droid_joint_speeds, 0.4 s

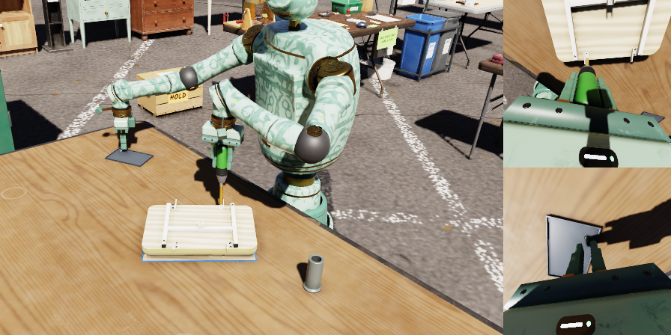R joints 56 35 -41 68 88 -114 -106, 569 -342 32, 0 0 -100, -35 -94 0, 14. L joints 78 48 -70 122 126 -126 -15, 414 194 184, 0 0 -100, 76 -65 0, 33. Torso joints 294. Base. Camera 963 1350 849, -43 -77 -47, -89 46 6

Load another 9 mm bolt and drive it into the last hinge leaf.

[0.00, 0.00, 0.00, 0.00, 0.00, 0.00, 0.00, 0.88, -0.02, -0.01, 0.00, 0.00, -0.02, 0.01, -0.01, 0.79, 0.000, 0.000, 0.000, 0.000]
